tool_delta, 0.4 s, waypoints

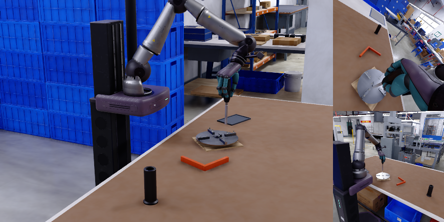R 254 472 1801, -4 100 -7, -79 -7 -61, 19, tips 15 31 124, 23 63 124, 6 67 124, -10 43 56, -22 42 50. Base. Camera 682, 0 29 96, 100 1 0

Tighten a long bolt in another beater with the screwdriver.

R497495518500500500485t501527490i499491497m499483493r500499500l500500500 B500500500
